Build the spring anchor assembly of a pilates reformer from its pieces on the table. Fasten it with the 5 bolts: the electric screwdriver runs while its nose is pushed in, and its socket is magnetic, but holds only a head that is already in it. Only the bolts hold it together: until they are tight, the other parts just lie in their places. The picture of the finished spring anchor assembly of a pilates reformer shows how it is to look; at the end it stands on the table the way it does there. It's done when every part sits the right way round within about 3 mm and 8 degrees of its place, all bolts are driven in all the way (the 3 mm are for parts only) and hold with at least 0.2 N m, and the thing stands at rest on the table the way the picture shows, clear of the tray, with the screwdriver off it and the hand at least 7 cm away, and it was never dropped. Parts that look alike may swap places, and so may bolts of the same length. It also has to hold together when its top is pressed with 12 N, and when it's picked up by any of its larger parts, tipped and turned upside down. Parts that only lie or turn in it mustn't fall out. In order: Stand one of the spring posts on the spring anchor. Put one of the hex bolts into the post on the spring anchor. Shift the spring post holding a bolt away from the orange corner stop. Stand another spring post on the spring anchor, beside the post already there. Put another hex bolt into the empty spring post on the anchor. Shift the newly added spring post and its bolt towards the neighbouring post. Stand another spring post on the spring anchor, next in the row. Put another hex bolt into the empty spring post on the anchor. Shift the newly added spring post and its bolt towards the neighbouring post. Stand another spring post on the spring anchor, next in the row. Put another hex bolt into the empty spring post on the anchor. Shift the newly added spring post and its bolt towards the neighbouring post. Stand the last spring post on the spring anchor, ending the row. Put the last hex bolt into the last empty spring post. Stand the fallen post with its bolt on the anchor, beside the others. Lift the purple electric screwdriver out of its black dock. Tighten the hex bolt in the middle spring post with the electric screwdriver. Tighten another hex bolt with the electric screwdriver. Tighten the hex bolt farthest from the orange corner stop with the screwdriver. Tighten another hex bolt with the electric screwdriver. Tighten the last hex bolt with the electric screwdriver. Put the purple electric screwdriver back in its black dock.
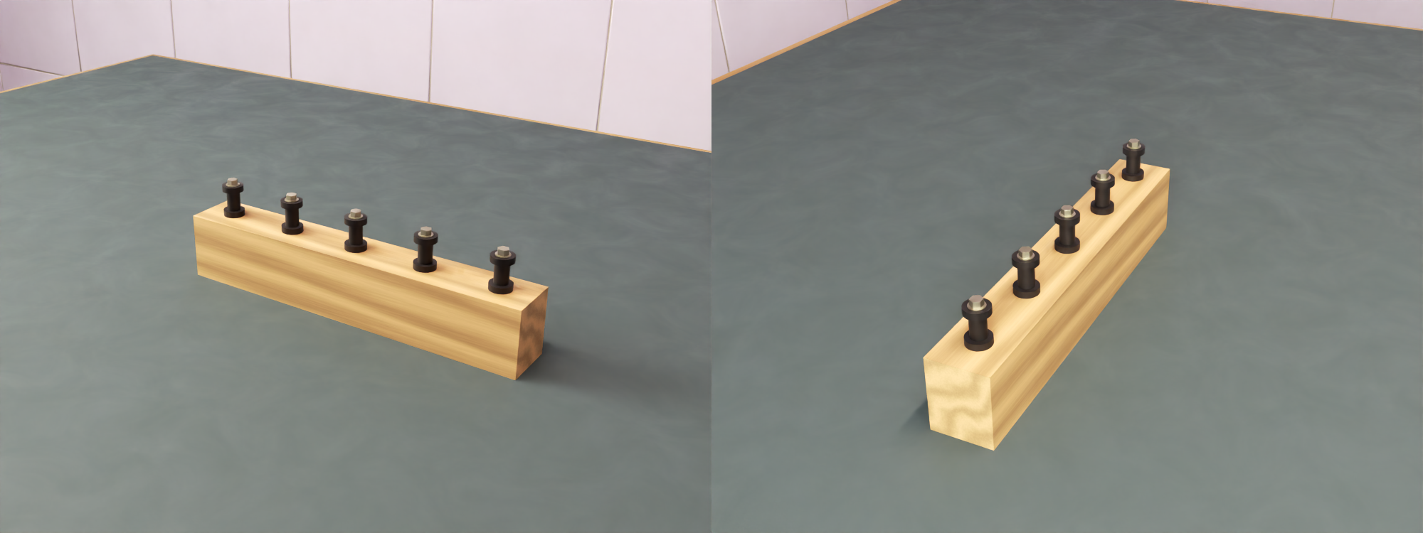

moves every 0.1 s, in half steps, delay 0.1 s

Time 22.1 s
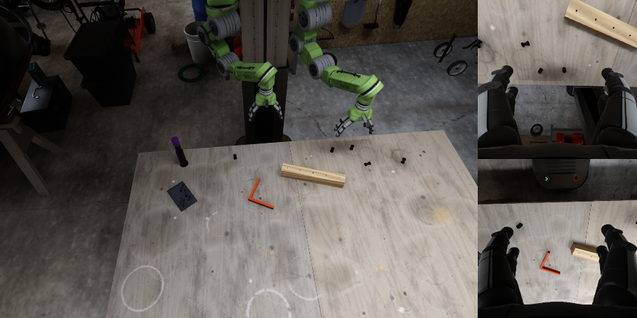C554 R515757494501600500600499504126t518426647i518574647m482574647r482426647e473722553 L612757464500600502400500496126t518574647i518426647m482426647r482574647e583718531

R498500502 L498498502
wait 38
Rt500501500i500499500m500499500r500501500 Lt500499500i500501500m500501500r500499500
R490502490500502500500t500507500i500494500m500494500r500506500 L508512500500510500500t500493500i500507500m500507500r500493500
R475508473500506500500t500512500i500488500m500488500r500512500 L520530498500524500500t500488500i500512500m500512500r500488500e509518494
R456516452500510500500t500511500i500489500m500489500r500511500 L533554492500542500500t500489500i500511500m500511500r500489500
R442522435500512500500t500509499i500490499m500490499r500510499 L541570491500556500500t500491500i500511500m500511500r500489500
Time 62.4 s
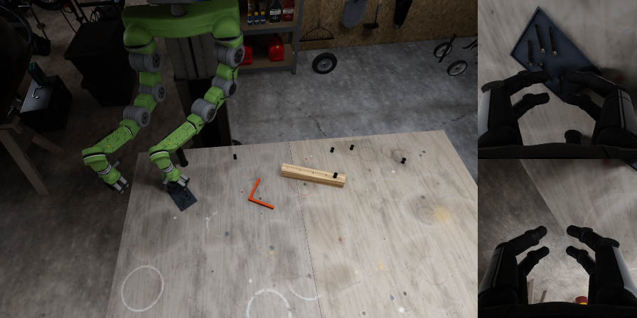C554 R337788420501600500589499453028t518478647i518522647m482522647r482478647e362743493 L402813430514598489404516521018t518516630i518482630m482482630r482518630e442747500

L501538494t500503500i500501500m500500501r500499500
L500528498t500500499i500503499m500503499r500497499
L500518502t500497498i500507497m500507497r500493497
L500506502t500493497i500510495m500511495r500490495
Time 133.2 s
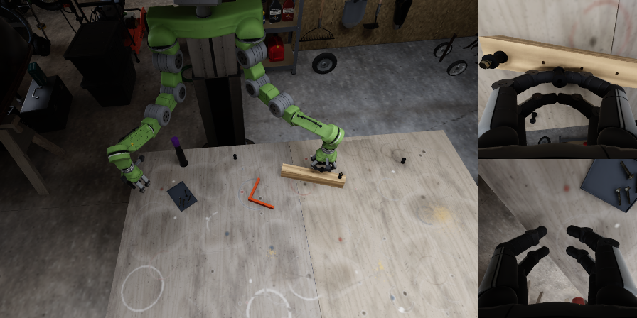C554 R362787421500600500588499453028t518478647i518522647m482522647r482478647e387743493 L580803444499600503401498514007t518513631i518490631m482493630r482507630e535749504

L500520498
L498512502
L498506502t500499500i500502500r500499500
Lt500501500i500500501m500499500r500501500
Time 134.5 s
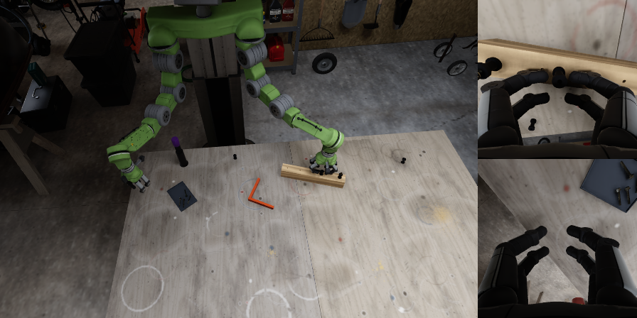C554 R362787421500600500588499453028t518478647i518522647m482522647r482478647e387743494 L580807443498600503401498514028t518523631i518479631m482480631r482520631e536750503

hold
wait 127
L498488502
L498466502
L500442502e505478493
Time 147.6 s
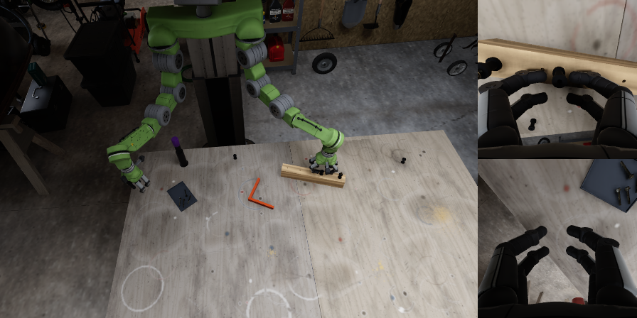C554 R362788421500600500588499453028t518478647i518522647m482522647r482478647e387743493 L580806443498600503401498514028t518522630i518478631m482478631r482522631e536750503

L500422500
L502420500
L500434502
L499458504
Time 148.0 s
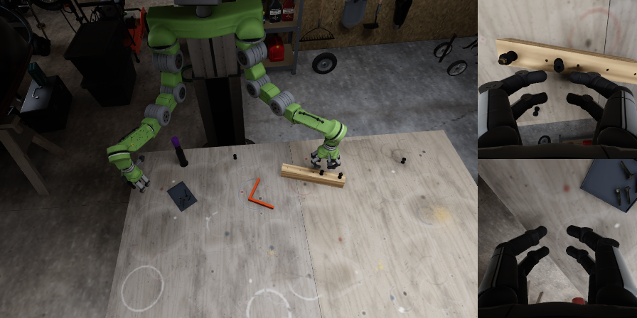C554 R362787421500600500588499453028t518478647i518522647m482522647r482478647e387743493 L581792443499600502401498514028t518522630i518478631m482478631r482522631e536744503

L498480502
L500494502500500502500
hold
hold
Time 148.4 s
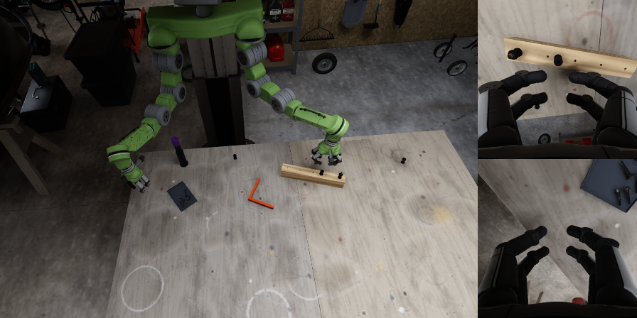C554 R362788421500600500588499453028t518478647i518522647m482522647r482478647e387743493 L581787443498600503401498514028t518522630i518478631m482478631r482522631e537740502

L498498502
B500497500
B500486500
B500469501
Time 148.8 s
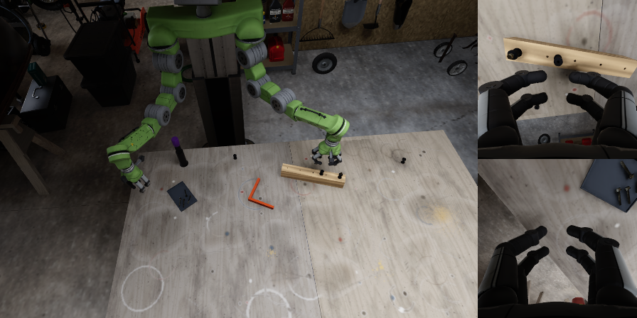C554 R362787421500600500588500453028t518478647i518522647m482522647r482478647e386743493 L580787443498600503401497514028t518522630i518478631m482478631r482522631e537740502

B500456501
B499450501
B499453500
B500464501
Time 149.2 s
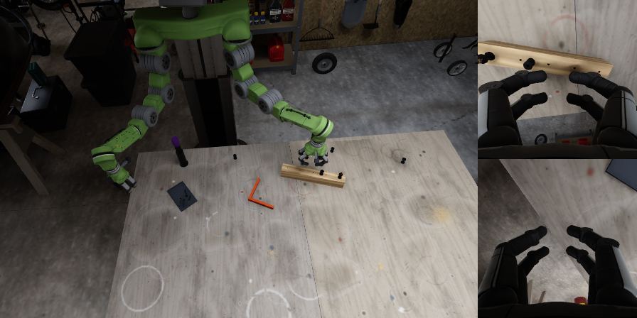C554 R343788421501600500588499453028t518478647i518522647m482522647r482478647e371743493 L562787443498600503401498513028t518522630i518478631m482478631r482522631e521740502

B500482501
hold
hold
hold
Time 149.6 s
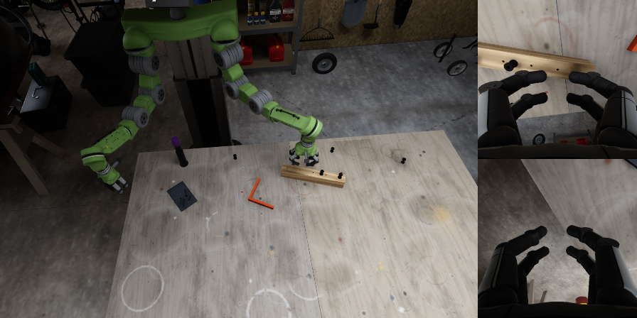C554 R337788421501600500588499453028t518478647i518522647m482522647r482478647e362743493 L556787443498600503401498513028t518522630i518478631m482478631r482522631e512740502

hold
hold
hold
hold
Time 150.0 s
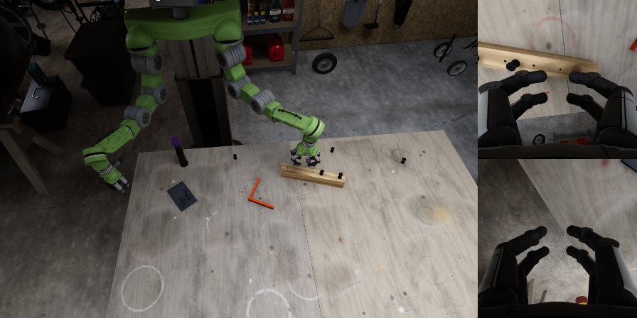C554 R337788421501600500588499453028t518478647i518522647m482522647r482478647e362743493 L556787443498600503401498513028t518522630i518478631m482478631r482522631e512740502

hold
hold
hold
hold
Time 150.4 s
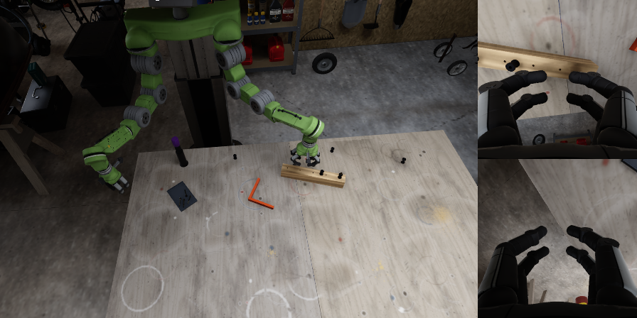C554 R338787421500600500588499453028t518478647i518522647m482522647r482478647e362743493 L556787443498600503401497513028t518522630i518478631m482478631r482522631e512740502

hold
hold
hold
hold
hold
